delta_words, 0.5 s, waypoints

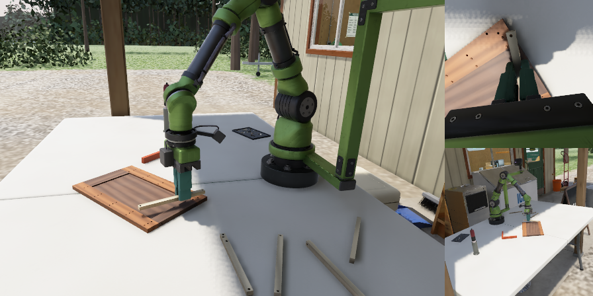R -85 340 653, 1 100 0, 50 0 -87, 10. Camera 382, 1 33 94, 100 -2 0

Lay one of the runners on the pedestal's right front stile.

R left 8 near 10 cw 45 close 10
